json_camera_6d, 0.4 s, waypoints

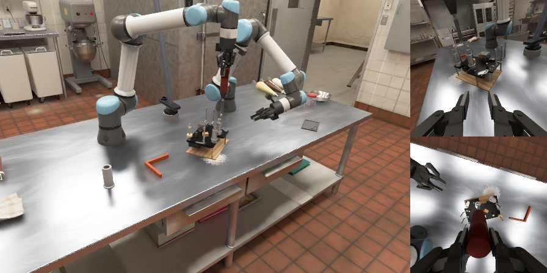R 95 -312 1362, -5 88 46, -60 34 -72, 37. L 279 -106 1584, -91 39 -10, -23 -31 92, 34. Camera 775, 4 -89 -46
{"right": {"position": [0.095, -0.312, 1.362], "rotation": [0.801, 0.315, -0.509, -0.597, 0.345, -0.725], "gripper": 0.037}, "left": {"position": [0.279, -0.106, 1.584], "rotation": [-0.331, -0.868, -0.370, -0.232, -0.305, 0.924], "gripper": 0.034}}

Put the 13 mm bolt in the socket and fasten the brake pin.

{"right": {"position": [-0.007, -0.233, 1.336], "rotation": [0.800, 0.318, -0.509, -0.597, 0.338, -0.728], "gripper": 0.000}, "left": {"position": [0.359, -0.108, 1.625], "rotation": [-0.474, -0.880, -0.014, 0.113, -0.077, 0.991], "gripper": 0.034}}
